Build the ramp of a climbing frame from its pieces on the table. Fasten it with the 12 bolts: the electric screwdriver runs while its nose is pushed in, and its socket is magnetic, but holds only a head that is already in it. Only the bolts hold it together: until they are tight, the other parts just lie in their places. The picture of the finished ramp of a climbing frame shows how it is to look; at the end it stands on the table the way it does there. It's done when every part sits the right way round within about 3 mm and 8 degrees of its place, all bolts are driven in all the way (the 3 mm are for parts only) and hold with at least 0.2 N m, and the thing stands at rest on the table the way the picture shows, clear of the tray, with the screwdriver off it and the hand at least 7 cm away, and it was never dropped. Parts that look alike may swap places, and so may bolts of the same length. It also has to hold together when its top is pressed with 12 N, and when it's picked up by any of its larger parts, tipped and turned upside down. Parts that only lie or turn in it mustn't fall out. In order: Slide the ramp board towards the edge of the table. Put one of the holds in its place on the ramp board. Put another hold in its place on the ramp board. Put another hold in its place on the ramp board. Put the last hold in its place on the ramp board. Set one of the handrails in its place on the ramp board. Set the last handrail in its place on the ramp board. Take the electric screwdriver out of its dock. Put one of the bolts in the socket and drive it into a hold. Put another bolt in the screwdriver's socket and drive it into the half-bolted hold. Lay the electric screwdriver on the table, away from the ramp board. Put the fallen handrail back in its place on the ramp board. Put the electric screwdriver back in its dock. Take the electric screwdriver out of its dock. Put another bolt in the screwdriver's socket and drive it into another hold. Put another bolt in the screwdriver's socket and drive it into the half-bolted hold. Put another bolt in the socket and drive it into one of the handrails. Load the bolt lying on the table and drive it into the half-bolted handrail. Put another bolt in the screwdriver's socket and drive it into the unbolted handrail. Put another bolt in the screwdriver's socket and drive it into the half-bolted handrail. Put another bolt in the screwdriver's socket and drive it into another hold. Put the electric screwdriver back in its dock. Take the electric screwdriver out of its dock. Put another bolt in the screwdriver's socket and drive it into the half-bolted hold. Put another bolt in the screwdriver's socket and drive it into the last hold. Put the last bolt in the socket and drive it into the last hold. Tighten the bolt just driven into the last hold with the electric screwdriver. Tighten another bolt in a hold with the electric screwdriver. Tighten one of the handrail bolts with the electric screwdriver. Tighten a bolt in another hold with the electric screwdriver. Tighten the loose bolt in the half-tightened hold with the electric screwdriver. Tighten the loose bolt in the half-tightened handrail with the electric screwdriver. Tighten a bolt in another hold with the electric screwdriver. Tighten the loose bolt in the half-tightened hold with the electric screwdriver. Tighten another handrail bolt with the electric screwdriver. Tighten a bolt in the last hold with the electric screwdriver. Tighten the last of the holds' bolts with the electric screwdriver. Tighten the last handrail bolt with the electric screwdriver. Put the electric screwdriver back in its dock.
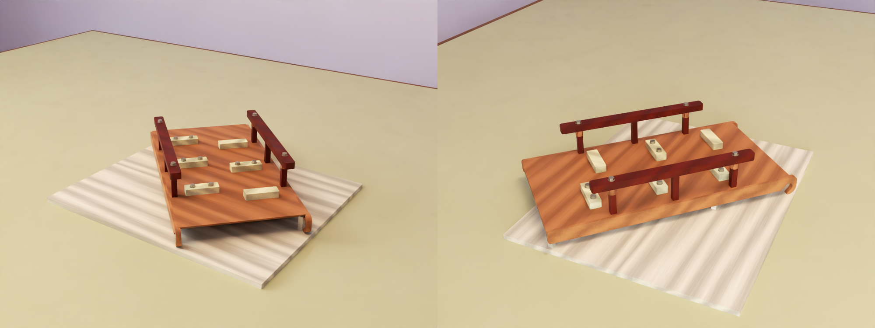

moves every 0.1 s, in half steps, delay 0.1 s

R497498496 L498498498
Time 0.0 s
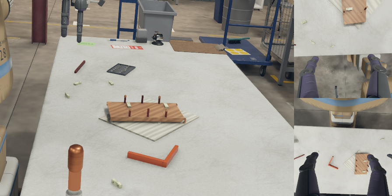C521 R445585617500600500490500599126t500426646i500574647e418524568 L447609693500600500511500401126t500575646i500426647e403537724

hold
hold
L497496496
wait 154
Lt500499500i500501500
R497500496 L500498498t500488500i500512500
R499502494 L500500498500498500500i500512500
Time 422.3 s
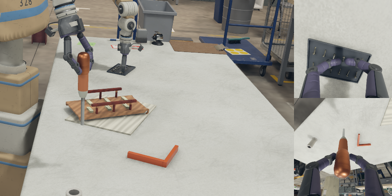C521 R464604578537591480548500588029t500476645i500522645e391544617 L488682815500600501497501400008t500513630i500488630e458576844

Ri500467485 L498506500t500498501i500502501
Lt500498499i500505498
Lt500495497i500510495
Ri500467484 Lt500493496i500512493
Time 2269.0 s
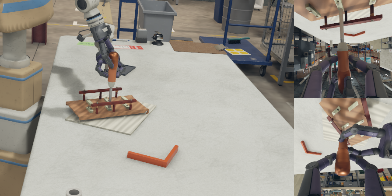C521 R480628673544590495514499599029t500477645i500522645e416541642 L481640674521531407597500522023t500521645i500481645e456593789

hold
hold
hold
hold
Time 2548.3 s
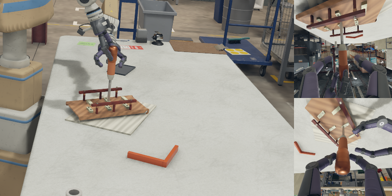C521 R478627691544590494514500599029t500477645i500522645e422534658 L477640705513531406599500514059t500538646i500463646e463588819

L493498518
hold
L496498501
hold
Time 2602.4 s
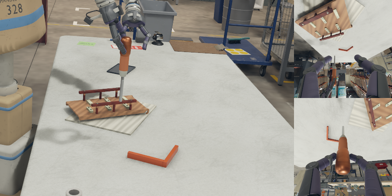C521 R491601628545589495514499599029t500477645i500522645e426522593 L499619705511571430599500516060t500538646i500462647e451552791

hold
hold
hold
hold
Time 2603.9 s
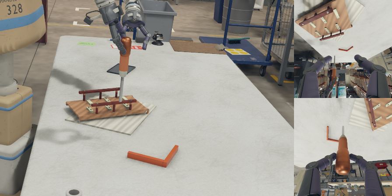C521 R491601628545589495514499599029t500477645i500522645e425522593 L499619705511571430599500516060t500538646i500462647e451552791

R487496462500502500500
R481498441500504500500
R476498419500504500500
R474498407500504500500
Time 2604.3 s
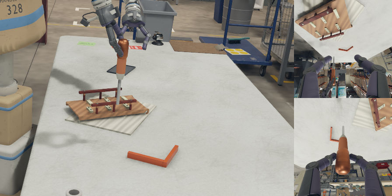C521 R488601619545589494516499599029t500477645i500522645e424522586 L499619705511571430599500516060t500538646i500462647e451552791

R474496403500504500500e468498427
R472496406500506500500
R471498402
R471500402500504500500
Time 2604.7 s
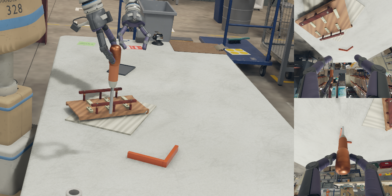C521 R483602600545589493519498598029t500477645i500522645e417522570 L499619704511571430599500516060t500538646i500462647e451552791

R473500401500506500500e456508437
R471498402
R471494402498506500500
R471494402
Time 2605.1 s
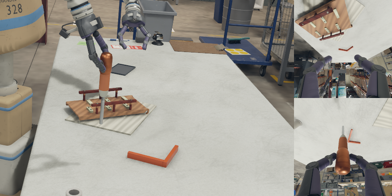C521 R478602580545589492522498598029t500477645i500522645e407523556 L499619704511571430599500516060t500538646i500462647e451552791

R474496405500506500500
R473500401
R473498401500506500500e452518462
R474496403
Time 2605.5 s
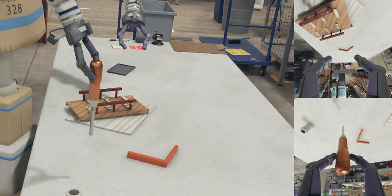C521 R473602560544589490525498597029t500477645i500522645e396528545 L499619704511571430599500516060t500538646i500462647e451552791

R474494403498506500500e459530467
R472496406498506500500
R471496402500506500500
R471496402500506500500
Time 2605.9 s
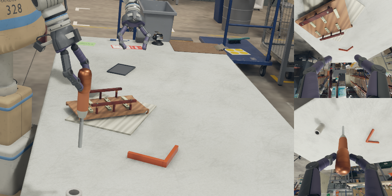C521 R468602539543589489529498596029t500477645i500522645e386534538 L499619704511571430599500516060t500538646i500462647e451552791

R472496408
R475498413498506500500
R476498419
R480496437498504498500
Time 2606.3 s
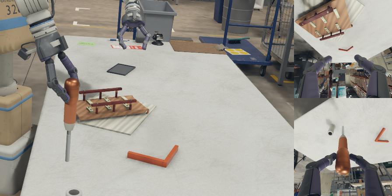C521 R462603520543590488532498595029t500477645i500522645e379538534 L499619704511571430599500516060t500538646i500462647e451552791

R487494462
R495494485
R498494498
hold
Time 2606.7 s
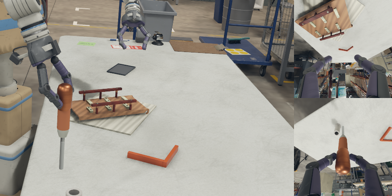C521 R460603513543589487533498594029t500477645i500522645e377539533 L499619704511571430599500516060t500538646i500462647e451552791

hold
hold
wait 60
R498496500
R500496498
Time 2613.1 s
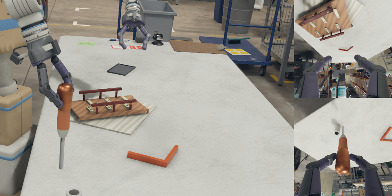C521 R461603513543589486533498594029t500477645i500522645e377539533 L499619704511571430599500516060t500538646i500462647e451552791

R506494491
R518494476
R528494464
R534496455e563504519
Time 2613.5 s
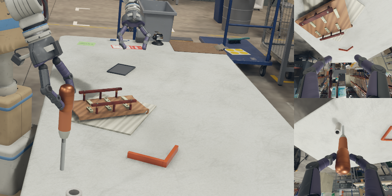C521 R462603511543589486533498594029t500477645i500522645e380539534 L499619704511571430599500516060t500538646i500462647e451552791

R534496455
R525504463
R516506475
R504512489
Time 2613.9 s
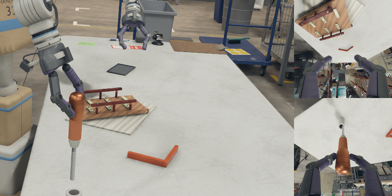C521 R469603501543589487533498594029t500477645i500522645e391540538 L499619704511571430599500516060t500538646i500462647e451553791

R500510500
R498506502
hold
hold
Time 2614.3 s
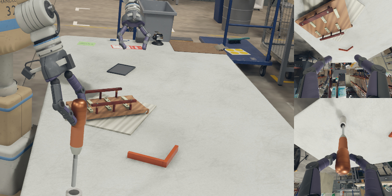C521 R470606499543589487533498594029t500477645i500522645e393541538 L499619704511571430599500516060t500538646i500462647e451552791

R497494505
hold
hold
hold
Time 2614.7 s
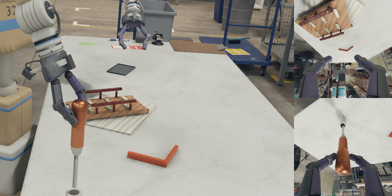C521 R471606499543589486533498594029t500477645i500522645e393541538 L499619704511571430599500516060t500538646i500462647e451552791

hold
hold
R496496503
R496498503
R496500503
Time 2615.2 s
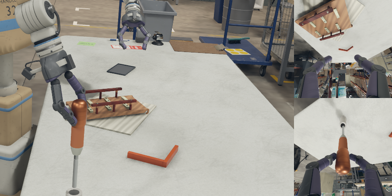C521 R471606499543589486533498594029t500477645i500522645e393541538 L499619704511571430599500516060t500538646i500462647e451552791

R496504503
R496506503
R496508503
R496508503
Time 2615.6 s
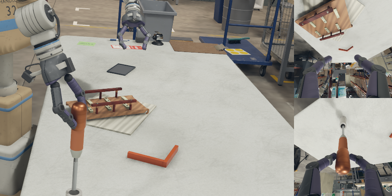C521 R471608499543589486533499594029t500477645i500522645e392542537 L499619704511571430599500516060t500538646i500462647e451552791

R496506503
R496504503
hold
R496498503
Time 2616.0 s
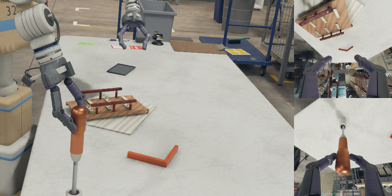C521 R471611499543589486533498594029t500477645i500522645e392543537 L499619704511571430599500516060t500538646i500462647e451552791

hold
hold
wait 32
R496500503
R496506503
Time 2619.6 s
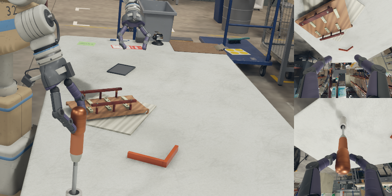C521 R470611499543589486533498594029t500477645i500522645e392544537 L499619704511571430599500516060t500538646i500462647e451552791

R496522503
R496534503
R496542503
R496544503500500500500
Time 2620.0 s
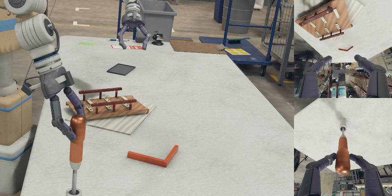C521 R470616499543589486533499594029t500477645i500522645e392546536 L499619704511571430599500516060t500538646i500462647e451552791

R498544502
R498542500
R496534503
R494526503
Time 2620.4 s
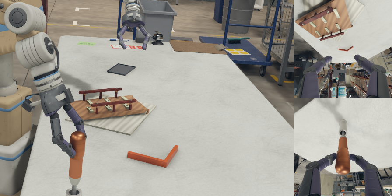C521 R471627499543589486533498594029t500477645i500522645e393551535 L499619704511571430599500516060t500538646i500462647e451552791

R497518505
R496512503
R499508504
R498508502
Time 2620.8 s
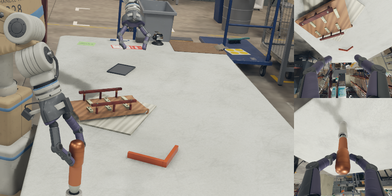C521 R470632499543589486533498594029t500477645i500522645e392554535 L499619704511571430599500516060t500538646i500462647e451552791

R498508502
R496508503
R496504503
hold
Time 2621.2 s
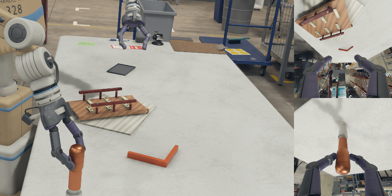C521 R470634499543589486533499594029t500477645i500522645e393556535 L499619704511571430599500516060t500538646i500462647e451552791

hold
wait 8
R498500502t500513496i500481494
Rt500501500i500498500
Rt500498500i500502500
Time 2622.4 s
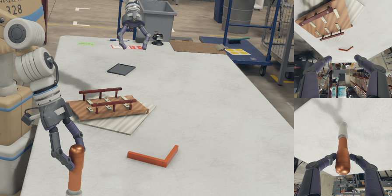C521 R470634499543589486533499594029t500477645i500522646e393556535 L499619704511571430599500516060t500538646i500462647e451552791

Rt500496500i500503500
hold
Ri500502500
Ri500502500
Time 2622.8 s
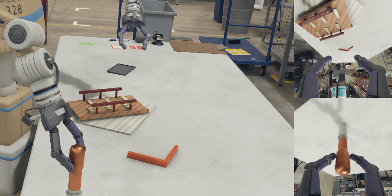C521 R471635499543589486533498594036t500473646i500525646e393556535 L499619704511571430599500516060t500538646i500462647e451552791

Rt500499500i500502500
Rt500492500i500509500
R496496503
Ri500507501
hold
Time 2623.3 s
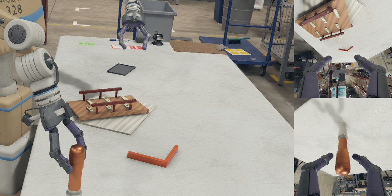C521 R470635499543589486533498594052t500465646i500534646e393556535 L499619704511571430599500516060t500538646i500462647e451552791

R496494503t500494500i500506500
R496492503i500505500
R493486503
R485474505
